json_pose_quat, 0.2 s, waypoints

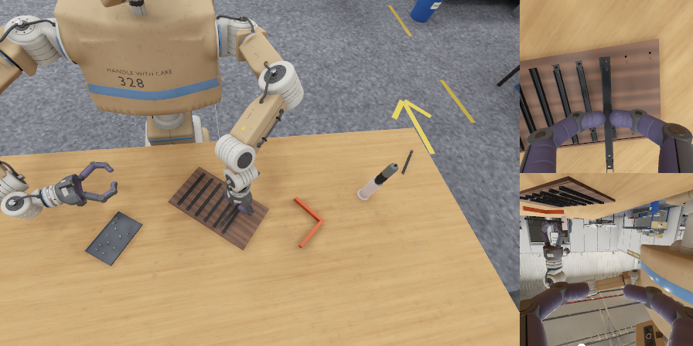R 345 -143 909, -26 97 0, -97 -26 0, 36, tips 0 -26 130, 0 26 131. L 465 207 827, -3 1 -100, 75 66 -2, 4, tips 0 12 130, 0 -9 130. Base. Camera 782 116 1637, -46 20 -86, 20 97 12
{"right": {"position": [0.345, -0.143, 0.909], "rotation": [0.431, -0.560, 0.431, 0.561], "gripper": 0.036, "thumb": [0.000, -0.026, 0.130], "index": [0.000, 0.026, 0.131]}, "left": {"position": [0.465, 0.207, 0.827], "rotation": [0.018, -0.414, -0.910, 0.000], "gripper": 0.004, "thumb": [0.000, 0.012, 0.130], "index": [0.000, -0.009, 0.130]}, "base": [0.000, 0.000, 0.000]}

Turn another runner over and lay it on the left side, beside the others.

{"right": {"position": [0.344, -0.143, 0.909], "thumb": [0.000, -0.027, 0.130]}, "left": {"position": [0.489, 0.226, 0.806], "rotation": [0.015, -0.378, -0.926, -0.004], "gripper": 0.000, "thumb": [0.000, 0.007, 0.127], "index": [0.000, -0.001, 0.126]}}
